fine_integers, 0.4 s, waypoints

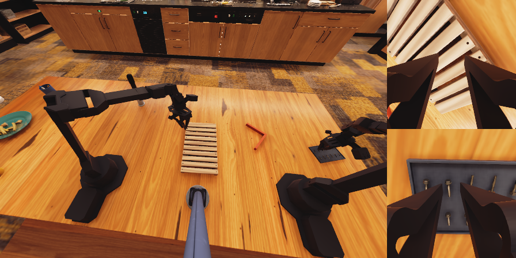R 314 -653 27, 1 0 -100, 35 -94 0, 17. L 302 99 133, -24 -24 -94, 63 70 -34, 25. Camera -87 8 659, 58 6 -81, 11 -99 0
31419,-65254,2717,30888,5516,91,1697,30220,9916,13252,-10705,-27662,4800,2497

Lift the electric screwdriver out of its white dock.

31407,-65256,2694,30902,5510,79,1704,34117,14336,14021,-4454,-28187,7012,4388
